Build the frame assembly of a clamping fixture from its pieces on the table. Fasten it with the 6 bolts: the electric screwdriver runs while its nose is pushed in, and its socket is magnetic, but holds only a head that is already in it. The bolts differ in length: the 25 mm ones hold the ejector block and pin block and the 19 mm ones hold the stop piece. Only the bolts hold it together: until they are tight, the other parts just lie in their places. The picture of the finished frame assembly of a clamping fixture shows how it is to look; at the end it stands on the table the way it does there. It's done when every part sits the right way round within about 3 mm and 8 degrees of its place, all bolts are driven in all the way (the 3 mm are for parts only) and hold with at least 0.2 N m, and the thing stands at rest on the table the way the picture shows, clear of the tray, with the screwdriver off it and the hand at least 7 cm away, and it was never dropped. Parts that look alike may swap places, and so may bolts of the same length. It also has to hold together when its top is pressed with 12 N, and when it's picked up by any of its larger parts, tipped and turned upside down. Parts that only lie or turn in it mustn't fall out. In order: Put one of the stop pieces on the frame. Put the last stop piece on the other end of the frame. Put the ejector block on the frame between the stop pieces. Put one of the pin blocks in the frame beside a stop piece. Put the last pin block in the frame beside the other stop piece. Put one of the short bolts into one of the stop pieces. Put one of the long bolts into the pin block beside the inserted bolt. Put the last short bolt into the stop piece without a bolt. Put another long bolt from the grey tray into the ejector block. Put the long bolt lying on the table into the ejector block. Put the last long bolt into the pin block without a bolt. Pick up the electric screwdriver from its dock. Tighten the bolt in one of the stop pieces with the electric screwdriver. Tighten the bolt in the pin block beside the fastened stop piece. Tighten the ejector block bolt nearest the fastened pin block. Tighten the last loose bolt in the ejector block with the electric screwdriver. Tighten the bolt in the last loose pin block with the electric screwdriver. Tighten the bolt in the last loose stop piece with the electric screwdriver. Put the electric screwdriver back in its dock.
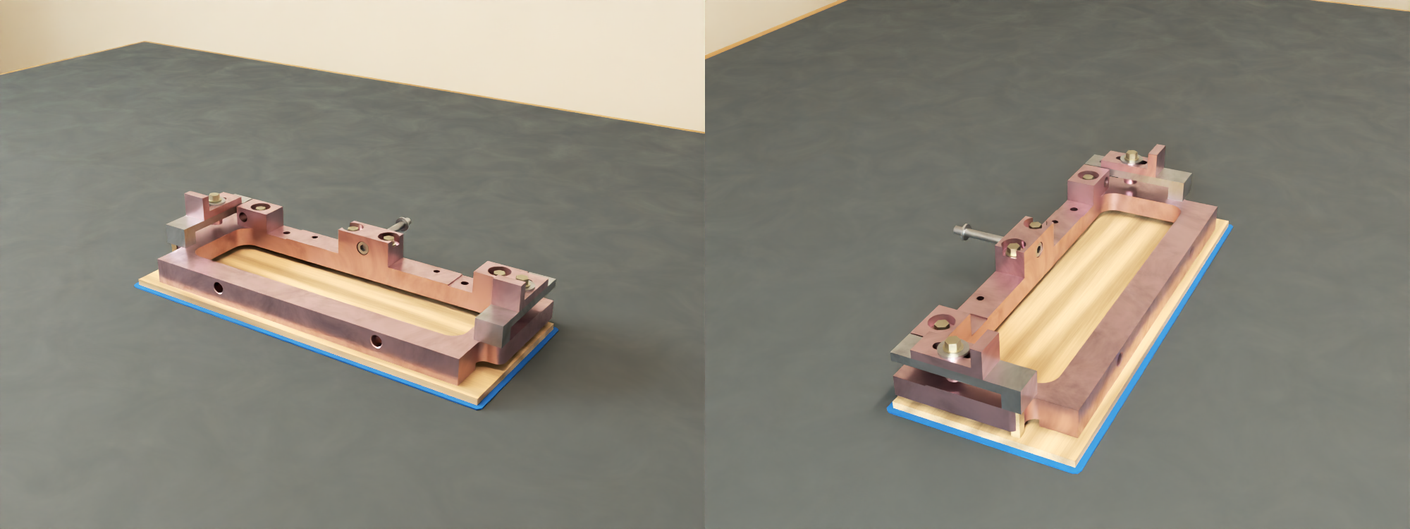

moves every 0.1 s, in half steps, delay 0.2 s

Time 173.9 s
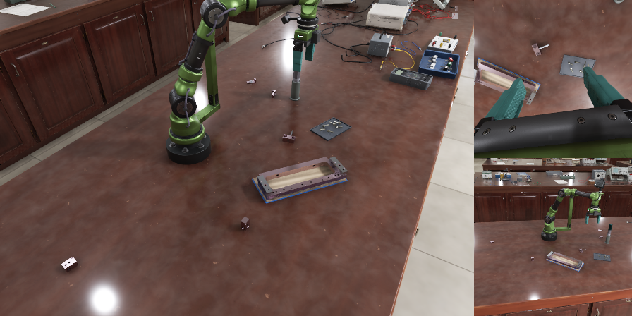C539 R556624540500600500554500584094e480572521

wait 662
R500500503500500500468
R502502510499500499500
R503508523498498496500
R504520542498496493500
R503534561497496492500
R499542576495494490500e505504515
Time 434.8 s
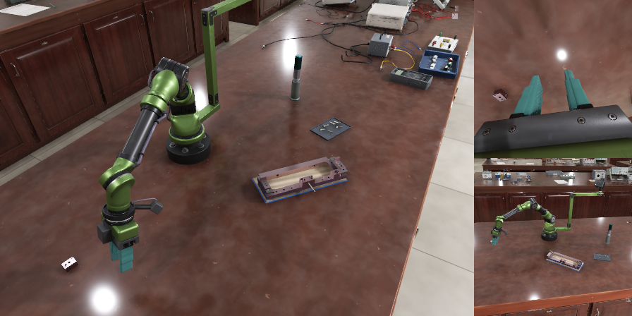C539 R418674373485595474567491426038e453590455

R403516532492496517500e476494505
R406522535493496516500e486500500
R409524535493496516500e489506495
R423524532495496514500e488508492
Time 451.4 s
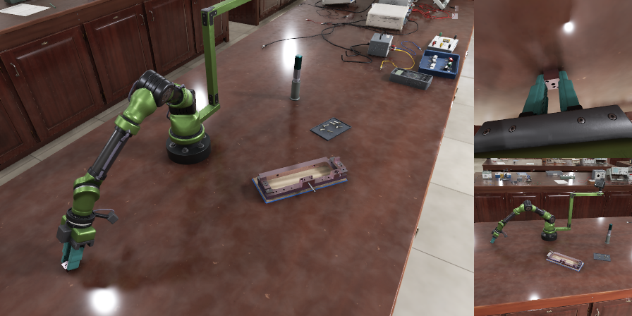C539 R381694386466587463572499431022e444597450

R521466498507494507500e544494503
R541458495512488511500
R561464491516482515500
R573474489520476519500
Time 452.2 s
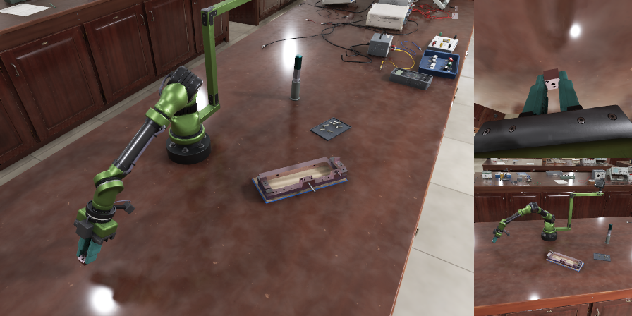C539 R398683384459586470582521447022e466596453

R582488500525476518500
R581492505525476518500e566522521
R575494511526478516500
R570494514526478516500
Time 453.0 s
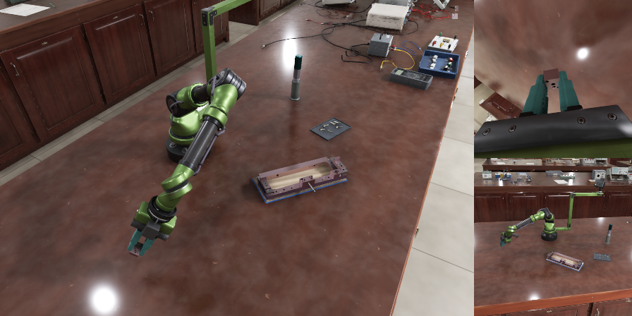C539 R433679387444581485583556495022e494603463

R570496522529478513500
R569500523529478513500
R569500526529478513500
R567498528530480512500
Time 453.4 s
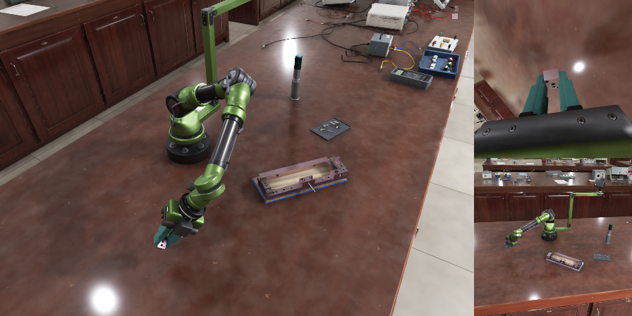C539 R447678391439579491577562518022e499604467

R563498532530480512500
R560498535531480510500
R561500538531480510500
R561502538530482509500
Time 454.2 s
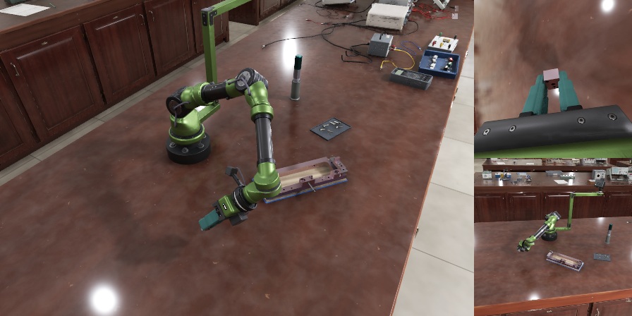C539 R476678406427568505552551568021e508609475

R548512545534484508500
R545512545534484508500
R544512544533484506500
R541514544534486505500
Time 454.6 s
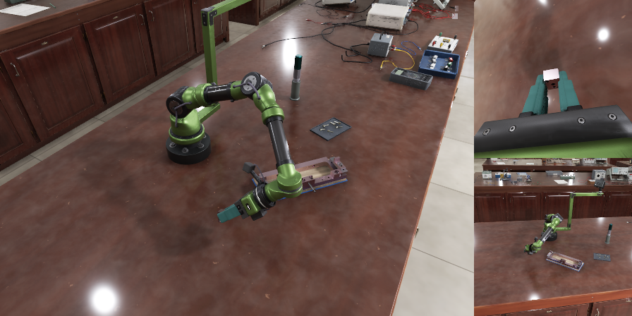C539 R487680416422561511539535585021e512613478

R537518546534486505500
R534524546533486506500
R527532542528490505500
R518536533523494502500
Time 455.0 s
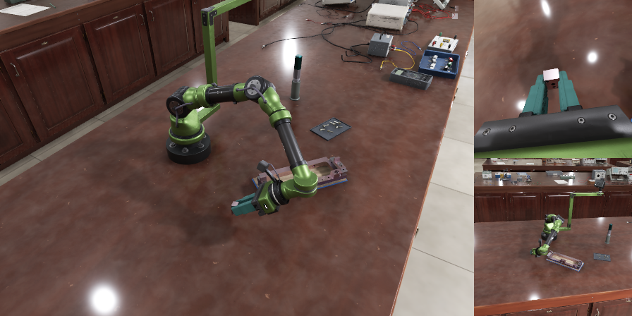C539 R496683426418554517528513595021e515617480

R508536518513496501500
R503532506
R501522499
R501514499
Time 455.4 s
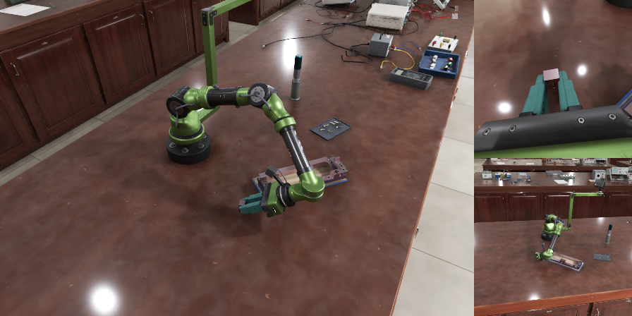C539 R499691432416550520523500597021e516622479

R500508500
R500504500
hold
hold
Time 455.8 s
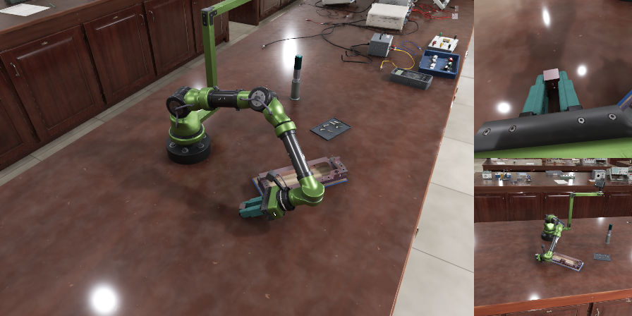C539 R499693431416550520523500597021e516624479

hold
hold
hold
hold
R500504500499500499515
R500504500499500499508
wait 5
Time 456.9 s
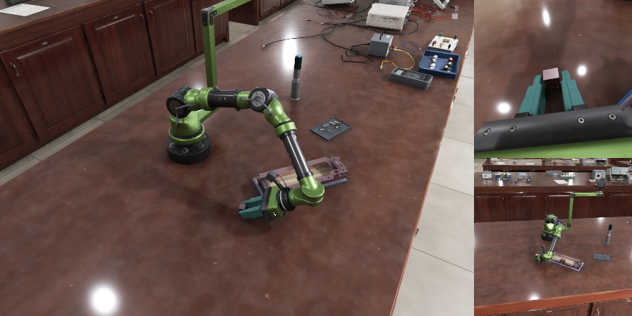C539 R499694432416550520523501597029e516624479

hold
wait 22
R500490500
R500478500
R501466499500500497500
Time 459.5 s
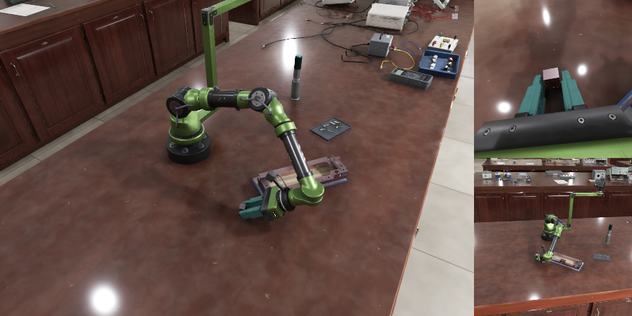C539 R499693432416550520523501597029e516623479

R500462497500500492508
R497468500497500483500e489450517
R496478502494500475500
R497486503492500468500
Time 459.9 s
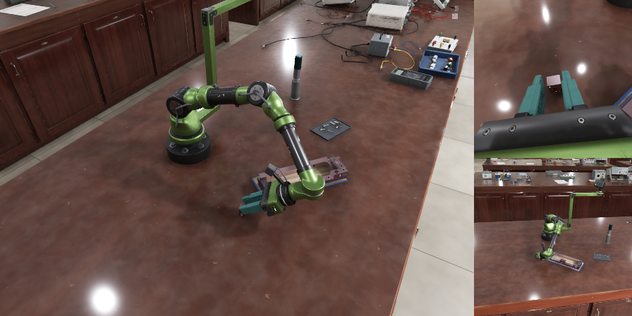C539 R499687431417553520523500597029e515618480

R499492501492500465500
R499494501493500463500
R497496500492500462500
R499496501492500462500
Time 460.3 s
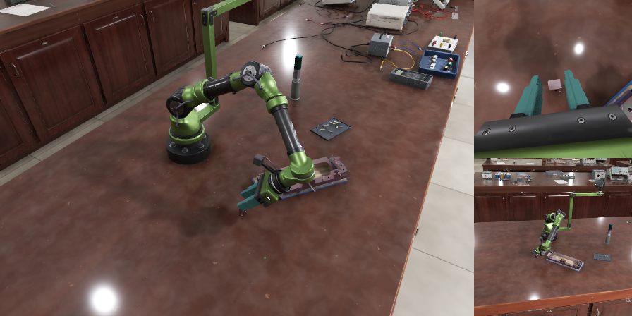C539 R499684432434573516523500597037e508600485

R499496501490500463500
R499498501490500463500
R499498501492500462500
R499498499493500463500
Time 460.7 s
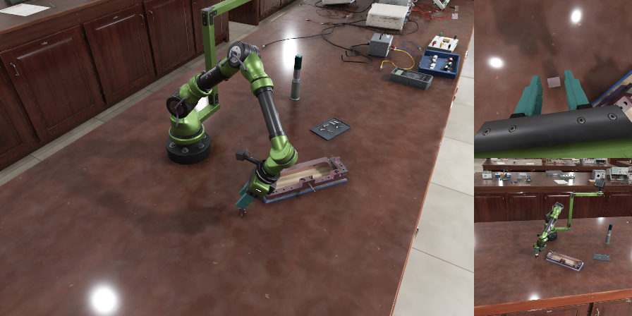C539 R498683432457590510523500597037e498588488

R497500497493500463500
R499500499490500463500
R500500500490500463500
R499500501492500462500
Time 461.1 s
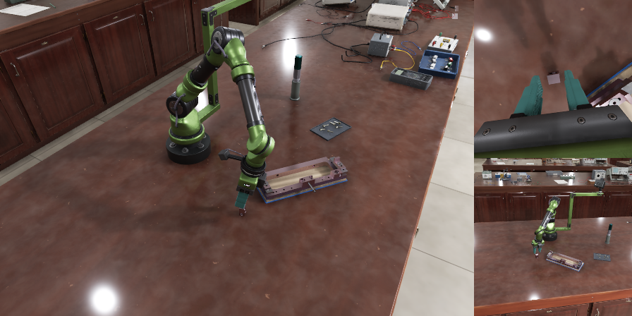C539 R498683432484599505523499597037e486579489

R497500500492500462500
R499500501490500463500
R499502501492498462500
R499502501493498463500
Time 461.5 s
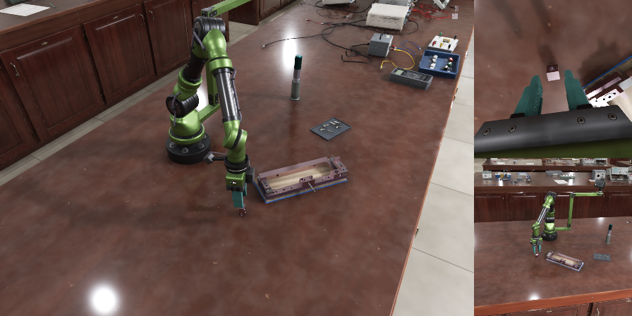C539 R498683432512599498523500597037e474573489

R500502500493500463500
R500502500492500462500e467498485
R500502500492500465500
R500502500492500471500
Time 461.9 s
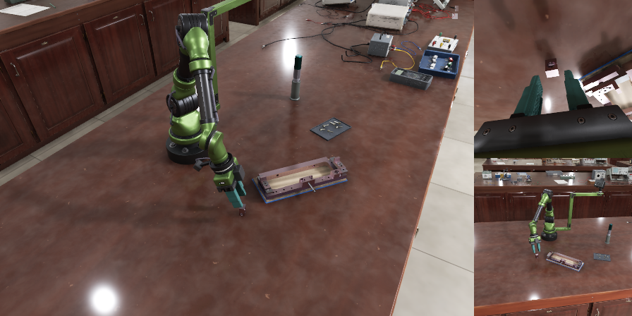C539 R498683432535593493522499597037e466571487

R500502500494500475500
R501502499495500482500
R501500499497500489500
hold
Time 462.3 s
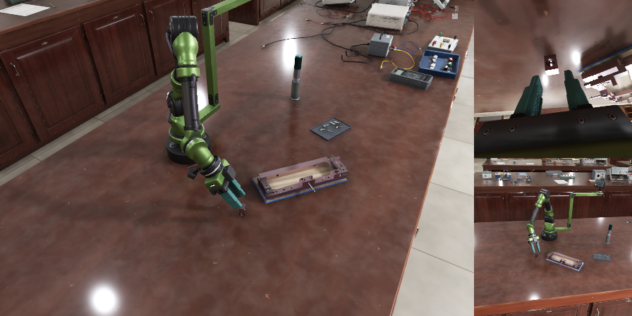C539 R497684432556582488523499597037e462572483

hold
hold
hold
hold
hold
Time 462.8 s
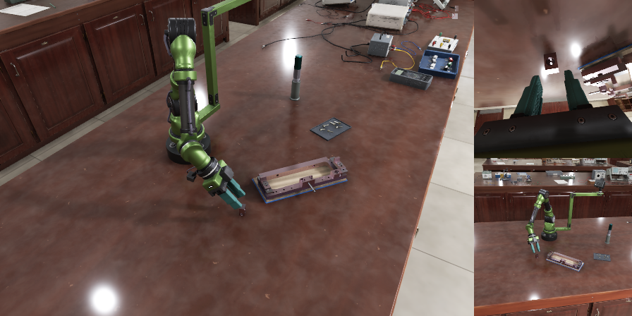C539 R498684432559579486523500597037e461572481

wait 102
R499502499
R500508500
R499518501
R497528503
R499534501
R500534503
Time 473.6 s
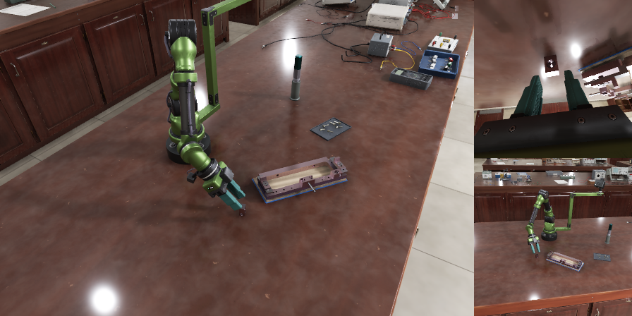C539 R497686432559579486523500597037e462574478

R499528501
R499520501
R500512500
hold
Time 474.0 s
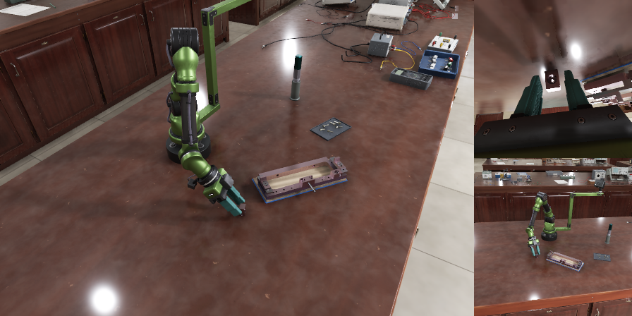C539 R497693432559579486523500597037e463577473

hold
R500500500500498500462
hold
hold
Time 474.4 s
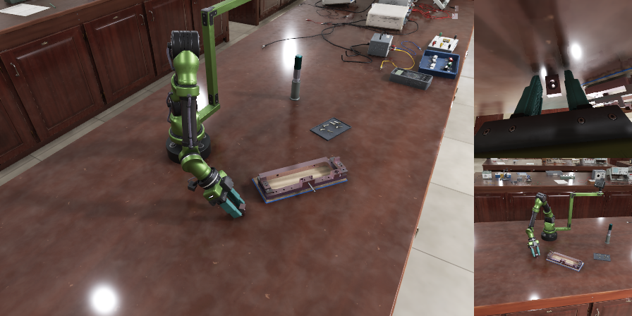C539 R497694432559579487523500597037e463578472

hold
hold
hold
hold
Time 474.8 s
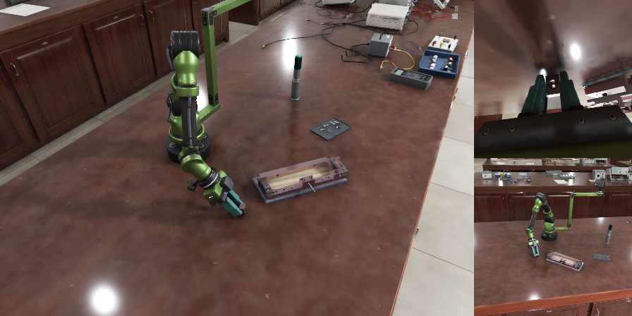C539 R497694432560579487522500598022e463578472

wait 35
R500494500
R500482500
R504464501499500504500
R510444501497498511500
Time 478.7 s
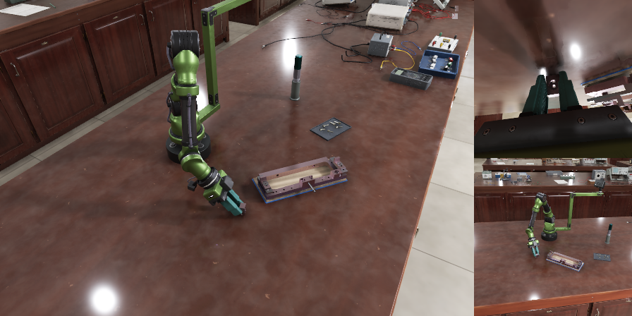C539 R497692432560579487522500598021e463577474

R518440504495496520500
R526448505492494529500
R527460506492494534500
R524468506494494536500
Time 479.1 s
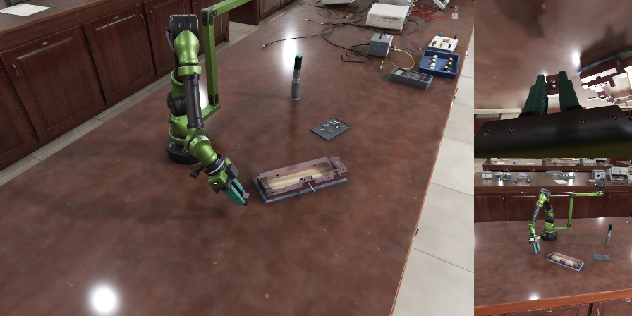C539 R501681433548586486518506598021e462570488

R523476508494492536500
R521482509494492536500
R520486511494492536500
R520488511494492536500
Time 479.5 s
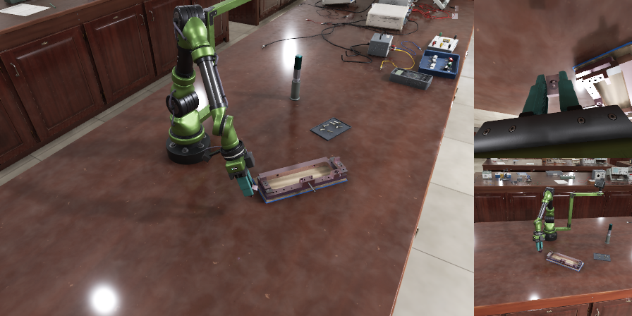C539 R506675435525595483509515598021e466568497

R520490511495494537500
R522492512495494537500
R522494512497492535500
R523496513497490535500
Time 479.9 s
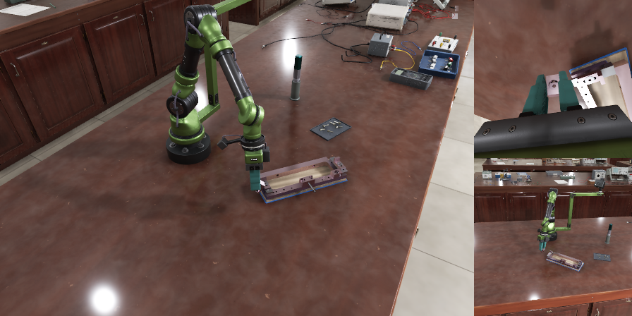C539 R511673438499598480499520598021e475570500

R524498515498492537500
R524500515500492535500
R522500515501492537500
R522500515501492537500
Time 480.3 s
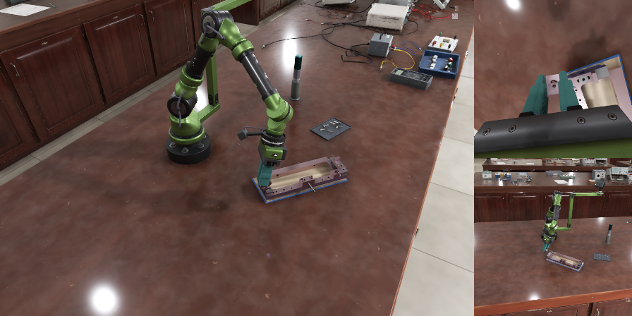C539 R515672440477595478489520597021e484574501

R522502515501492537500
R520504514502492535500
R522508515502492535500
R522510515502494535500
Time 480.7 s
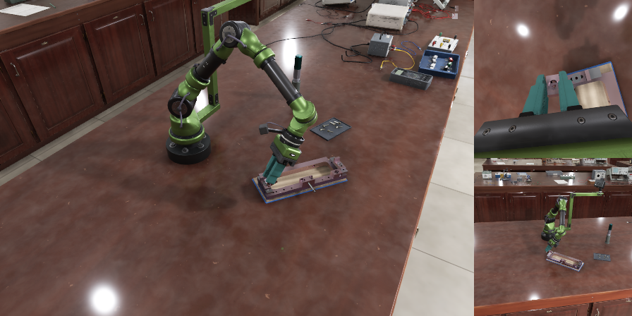C539 R520673444451584477477513596021e500584503

R520514514504494537500
R517518514504494534500
R515528514504496528500
R512536511503498520500
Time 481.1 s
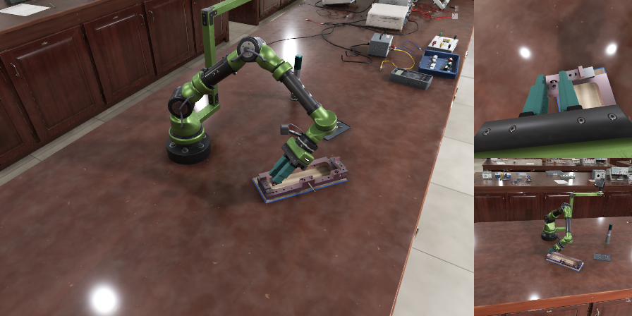C539 R524675447432569476470504595021e511597503

R504536507500498511500
R500528503
R500518500500500500500
hold
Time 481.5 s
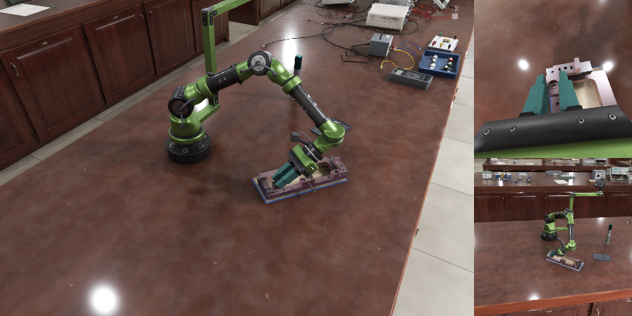C539 R526682449425562475469500595021e517605503

hold
hold
hold
hold
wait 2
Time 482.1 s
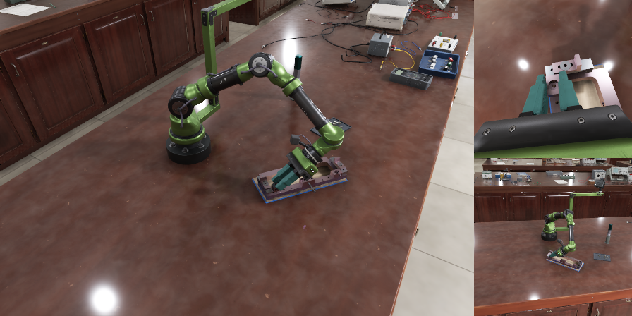C539 R526683448425562476469500595021e517606502

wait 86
R499502499
R497504500
R496506499e504506504
R497508497
R498510496
R500510497
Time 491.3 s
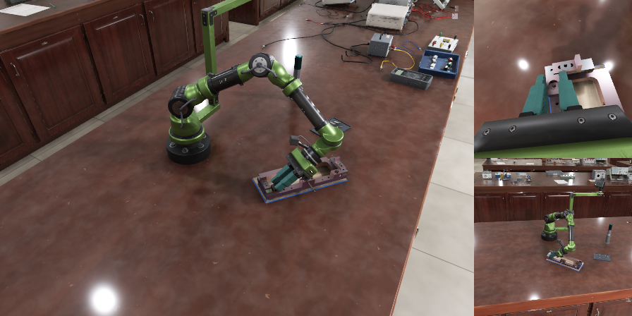C539 R525685448425562476469500595021e517607503

R500508500
R500506500
R500506500
hold
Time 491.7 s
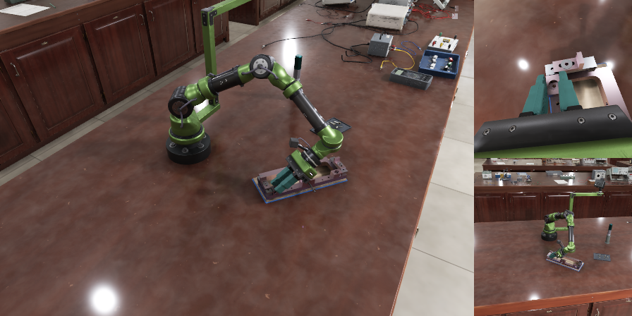C539 R525686448425562476469500595021e518608503

hold
hold
hold
hold
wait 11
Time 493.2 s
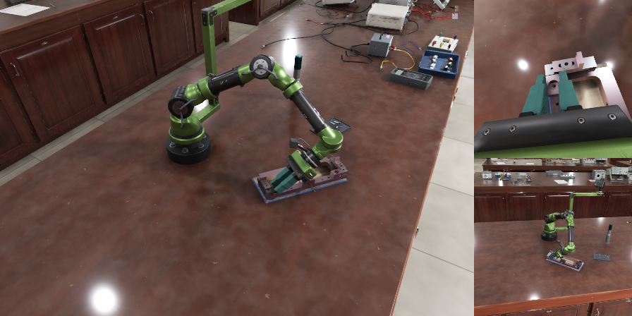C539 R525686448425562476469499595021e518608503

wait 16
R500504500500500500515
R500504500500500500508
hold
hold
hold
hold
hold
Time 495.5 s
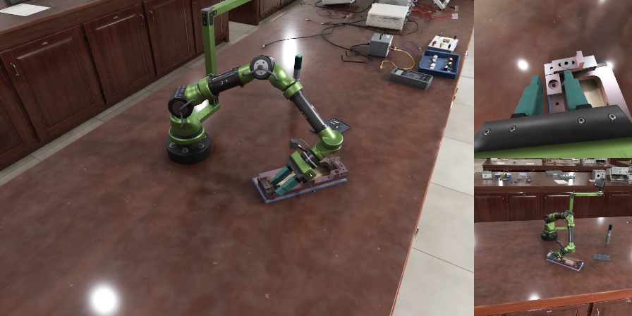C539 R525687448425562476469499595030e518608502

hold
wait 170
R501494499
R501484499
R506470500501500499495
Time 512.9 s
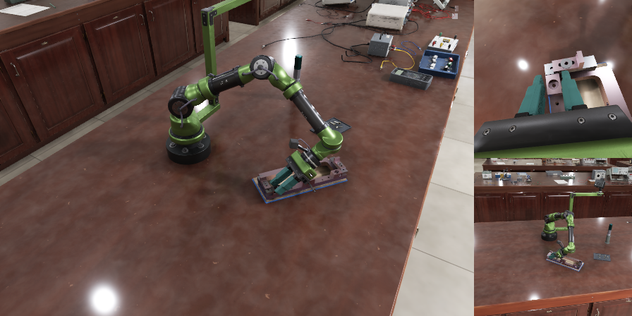C539 R525686448425562476469499595029e518608502

R511452505501500496500
R530444520503500491500
R555450541505500483505
R572462557506500479500
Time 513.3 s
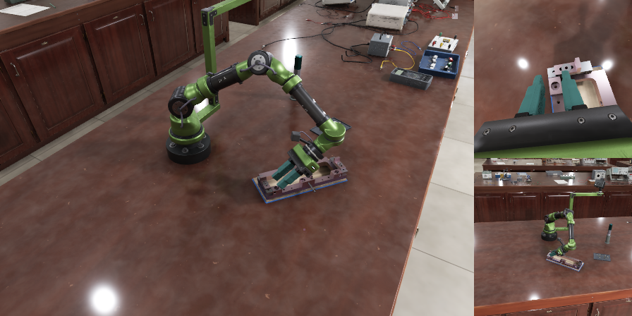C539 R528677450427565477469499595029e515603504

R578474566508500474500
R577486570508500474500
R576490577508502474500
R575496584509502476500
